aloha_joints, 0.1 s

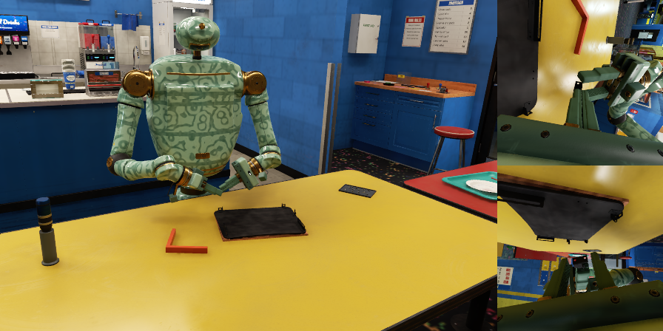R joints 17 18 -25 105 98 -89 129, 393 -15 125, 0 86 -51, -95 -15 -25, 35. L joints 14 15 -22 107 98 -93 -131, 387 14 135, 0 -87 -49, -15 -49 86, 0. Torso joints 350. Base. Camera 1709 -414 661, -89 35 -30, 36 93 3
[0.252, 0.259, -0.381, 1.873, 1.716, -1.629, -2.282, 0.00, 0.293, 0.309, -0.445, 1.827, 1.716, -1.553, 2.243, 0.31, 0.350, 0.000, 0.000, 0.000]

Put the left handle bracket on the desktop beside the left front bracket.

[0.253, 0.259, -0.381, 1.874, 1.716, -1.629, -2.281, 0.00, 0.289, 0.315, -0.427, 1.841, 1.732, -1.574, 2.254, 0.31, 0.350, 0.000, 0.000, 0.000]
